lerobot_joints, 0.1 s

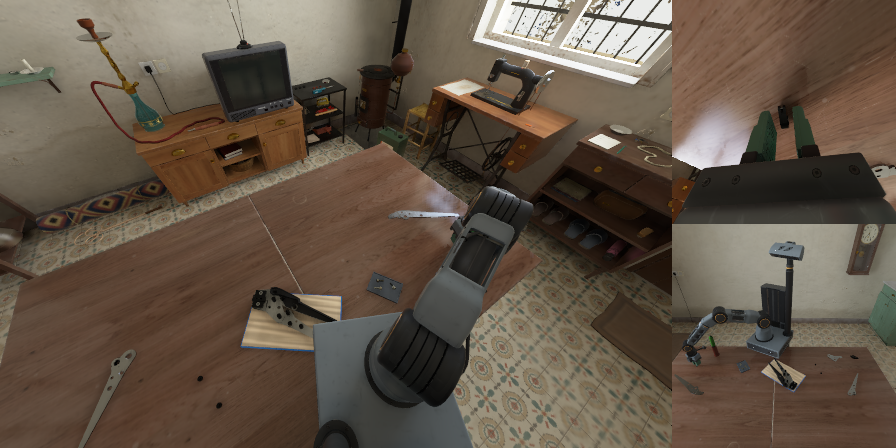R joints 46 65 68 0 47 -46, 455 -404 29, -2 0 -100, -2 100 0, 24. Torso joints 518. Base. Camera 15 156 779, 61 -8 -78, -13 -99 0
{"j1.pos": 45.7, "j2.pos": 64.9, "j3.pos": 68.4, "j4.pos": 0.1, "j5.pos": 46.7, "j6.pos": -46.1, "grip.pos": 25, "t1.pos": 518.2, "forward.pos": 0.0, "left.pos": 0.0, "turn_left.pos": 0.0}

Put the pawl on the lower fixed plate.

{"j1.pos": 45.6, "j2.pos": 65.3, "j3.pos": 68.5, "j4.pos": -0.5, "j5.pos": 45.9, "j6.pos": -45.6, "grip.pos": 20, "t1.pos": 518.3, "forward.pos": 0.1, "left.pos": 0.0, "turn_left.pos": 0.0}
